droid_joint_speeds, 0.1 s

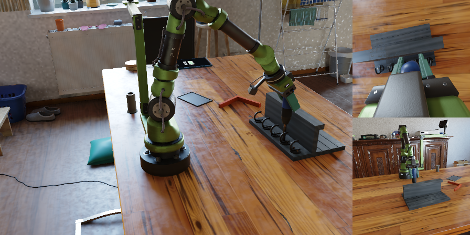R joints 14 8 12 120 1 23 -19, 445 -9 921, 52 4 -85, 9 -100 1, 40. Camera -171 -1057 1447, 18 88 -44, 97 -22 -4

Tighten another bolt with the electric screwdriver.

[0.01, -0.13, 0.00, -0.10, -0.06, 0.27, -0.06, 1.00]
